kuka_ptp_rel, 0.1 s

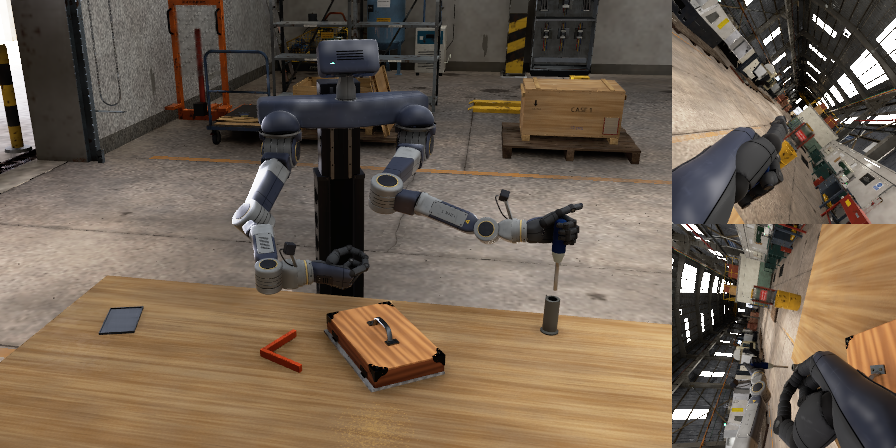R joints 19 67 -54 24 140 -91 22, 608 -62 288, -54 78 31, 68 62 -39, 0, tips 17 40 106, 20 51 107, 7 45 63, -10 43 56, -22 42 51. L joints -28 75 100 76 133 -23 -122, 638 487 313, 90 43 6, 43 -89 -11, 0, tips 55 -100 78, 23 -32 66, 5 -33 71, -11 -31 70, -29 -45 76. Torso joints 555. Base. Camera 2121 -371 946, -92 15 -35, 16 99 -1

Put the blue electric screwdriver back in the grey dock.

L: PTP_REL {A1 -0.03, A2 -0.12, A3 0.28, A4 -0.27, A5 0.07, A6 -0.40, A7 -0.02}
